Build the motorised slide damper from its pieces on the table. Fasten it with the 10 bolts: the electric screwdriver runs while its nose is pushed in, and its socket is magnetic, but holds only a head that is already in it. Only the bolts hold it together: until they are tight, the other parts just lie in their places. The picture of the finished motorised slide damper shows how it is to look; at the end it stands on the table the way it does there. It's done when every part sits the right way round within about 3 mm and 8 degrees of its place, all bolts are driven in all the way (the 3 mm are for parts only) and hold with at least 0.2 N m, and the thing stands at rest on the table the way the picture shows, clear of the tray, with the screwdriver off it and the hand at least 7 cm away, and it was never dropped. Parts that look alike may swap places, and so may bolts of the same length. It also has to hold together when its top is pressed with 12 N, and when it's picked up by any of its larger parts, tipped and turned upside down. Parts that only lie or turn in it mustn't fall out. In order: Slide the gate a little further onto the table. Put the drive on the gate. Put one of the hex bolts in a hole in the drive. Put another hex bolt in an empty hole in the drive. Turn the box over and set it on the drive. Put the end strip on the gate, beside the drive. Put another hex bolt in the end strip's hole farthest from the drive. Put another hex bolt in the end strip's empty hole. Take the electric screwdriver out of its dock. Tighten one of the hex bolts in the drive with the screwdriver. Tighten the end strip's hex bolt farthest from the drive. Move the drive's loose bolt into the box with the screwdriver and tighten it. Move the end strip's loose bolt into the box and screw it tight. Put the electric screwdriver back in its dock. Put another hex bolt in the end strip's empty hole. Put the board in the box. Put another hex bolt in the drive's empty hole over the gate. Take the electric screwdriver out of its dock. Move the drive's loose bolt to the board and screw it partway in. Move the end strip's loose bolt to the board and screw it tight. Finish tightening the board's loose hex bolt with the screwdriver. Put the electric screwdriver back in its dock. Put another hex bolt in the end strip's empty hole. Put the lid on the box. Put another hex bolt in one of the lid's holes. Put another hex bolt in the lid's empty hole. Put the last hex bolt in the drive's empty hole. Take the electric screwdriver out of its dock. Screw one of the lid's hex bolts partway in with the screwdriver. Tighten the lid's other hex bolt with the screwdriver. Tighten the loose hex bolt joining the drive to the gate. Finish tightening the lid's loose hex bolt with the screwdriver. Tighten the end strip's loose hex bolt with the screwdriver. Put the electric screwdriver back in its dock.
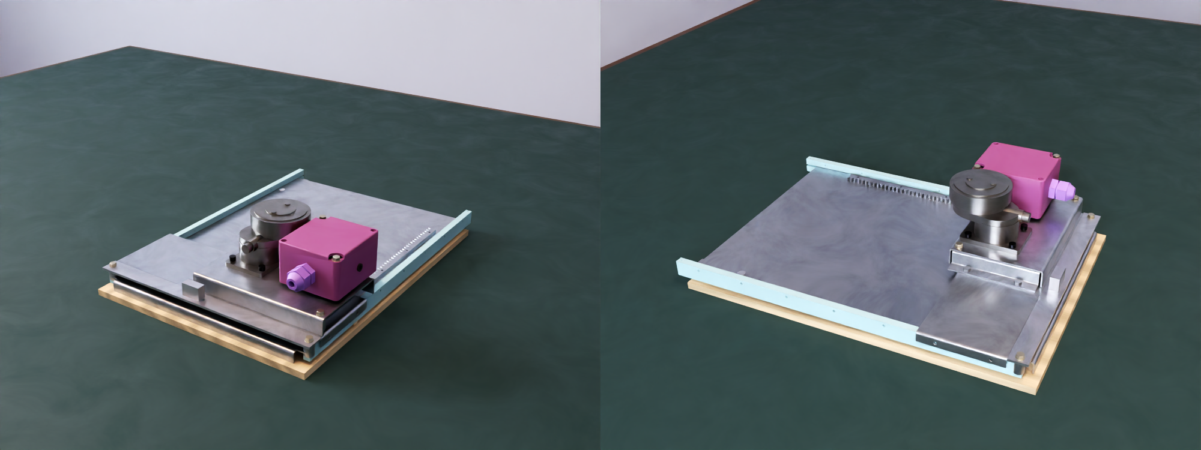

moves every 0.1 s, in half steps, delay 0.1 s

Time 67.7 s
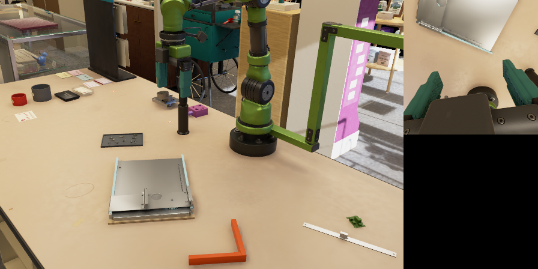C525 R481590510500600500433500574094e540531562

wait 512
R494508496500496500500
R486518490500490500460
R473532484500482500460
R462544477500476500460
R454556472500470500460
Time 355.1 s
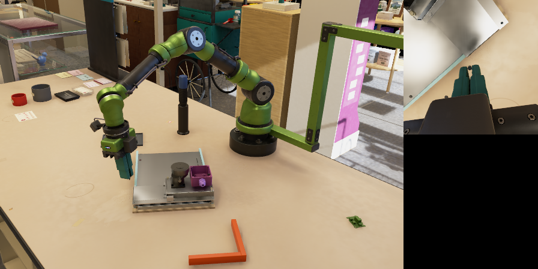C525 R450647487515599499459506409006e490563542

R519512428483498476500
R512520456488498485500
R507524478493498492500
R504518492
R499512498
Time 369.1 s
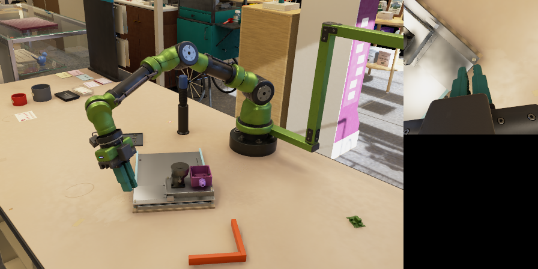C525 R454646475533593483444505417010e486572538

R494480555508570487500
R494484557507572485500
R493488560507574483500
R494490561506572481500
R494490561505570479500
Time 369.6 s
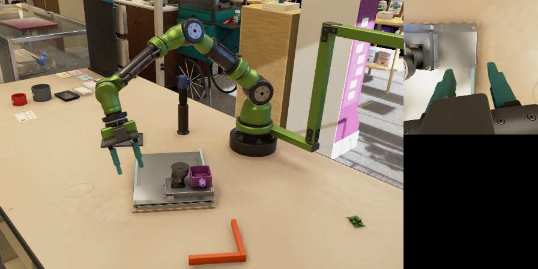C525 R452642491528591468406520473050e490558553

R492492562507570477500
R490494563505570473500
R492496562503568471500
R492496562503568471500
R494496561501568468500
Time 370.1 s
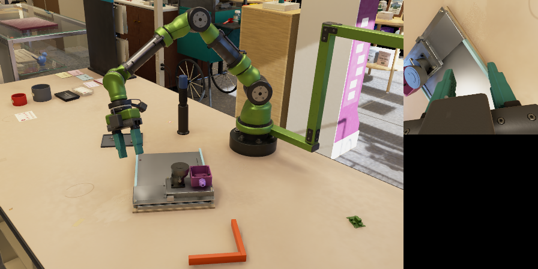C525 R450640508524586455417542536050e496550563

R494496561501566466500
R494498561500564464500
R494500561499564462500
R492500562499562460500
R493498564496560459500
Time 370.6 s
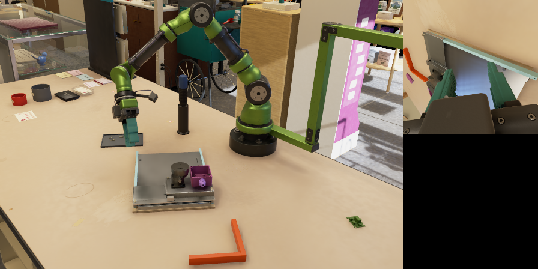C525 R448639525519579442473561574050e498548570

R493498564496560457500
R492500562497560455500
R492504562496558453500
R494504561494556453500
R494504561494554451500
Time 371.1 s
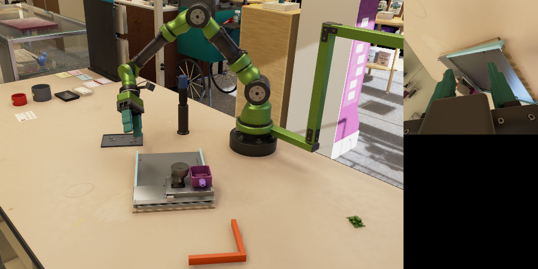C525 R445639543514570430543560568050e497549576

R495506563492552448500e479522514
R494508561492550446500
R493510560492548446500e475530513
R493514560492546448500e472534510
R493518553493542449500
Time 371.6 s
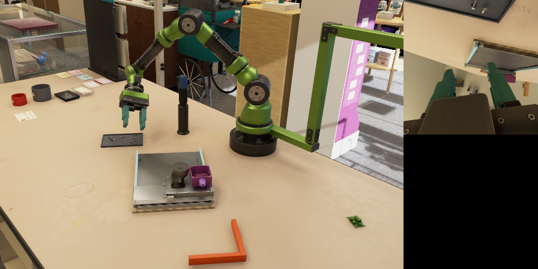C525 R443641560510559420591527530050e492555581

R495524540492532458500
R497528522495520472500
R499524509497510486500
hold
R500502500500502500500
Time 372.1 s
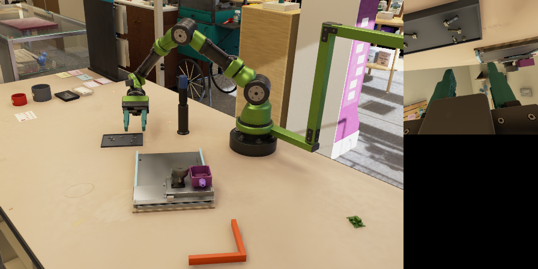C525 R442647568507552415600500509050e486564585

hold
hold
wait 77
R500498500507494508500
R501496502516484522500
R499494503525474534500
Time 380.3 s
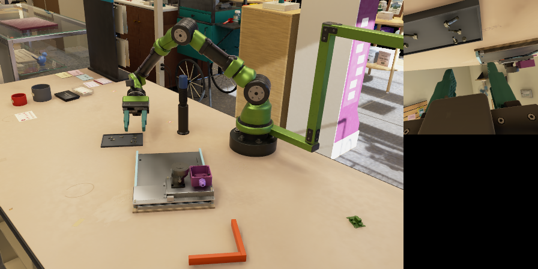C525 R442647568507554416599502510050e486563584

R494494502532466542500
R492496501535460545500
R491498503537456544500
R491500503537452540500
R491502503536448536500
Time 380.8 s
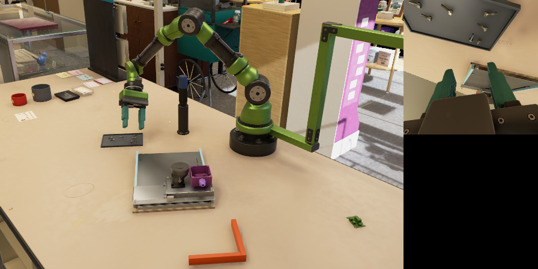C525 R441646568505578438583531546050e493553576

R490504501536446532500
R490504501537444527500
R490504501538442523500
R488506502539442520500
R491508503537444515500
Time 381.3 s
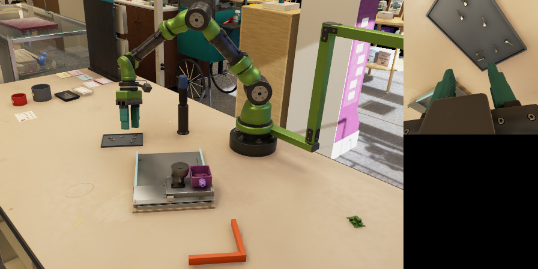C525 R438647569504596471536526590050e498548567

R493510505533448510500
R497512503525460506500
R500514500516476503500
R500510500509488501500
hold
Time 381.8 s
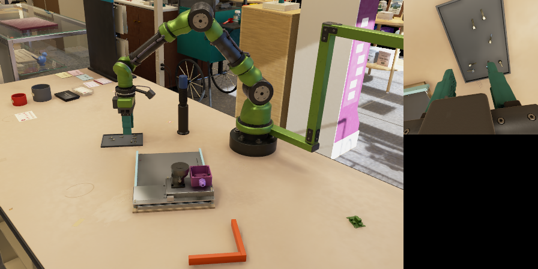C525 R436650569500600499493501600050e499548560

hold
hold
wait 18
R500504500500500500471
R498514501
R499524503
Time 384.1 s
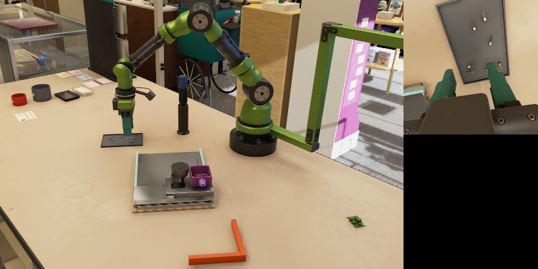C525 R436651569500600500492500600050e499548560

R500526500
R499526498500498500500
R499526498
R499524498
R500518500
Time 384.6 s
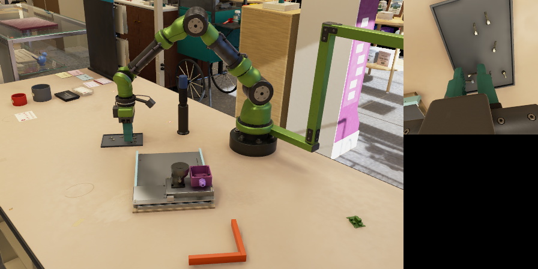C525 R436658569500600500491500600021e495551560

R501512502
R500508500
R502508499
hold
R500502500
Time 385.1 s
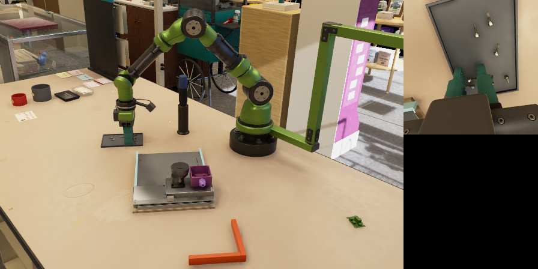C525 R436661569500600500491500600021e494553559

R500502500500500500479
hold
hold
hold
hold
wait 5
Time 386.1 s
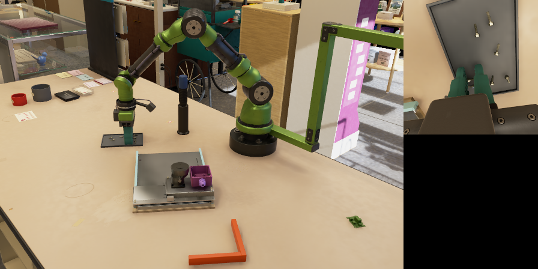C525 R436661569500600500491500600014e494552560

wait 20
R500494500
R500484500
R488478502500492500500
R475482502500482500500
R477498500500482500500
R487516498500488500500
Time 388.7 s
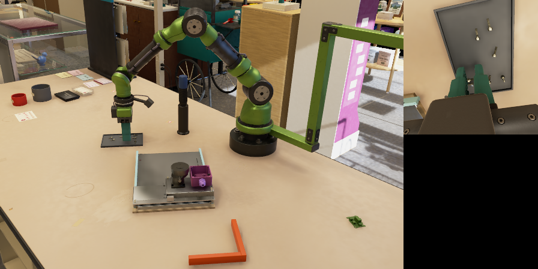C525 R433657569500600500484500599014e494552560

R497522499
R500516500
R500508500
hold
hold
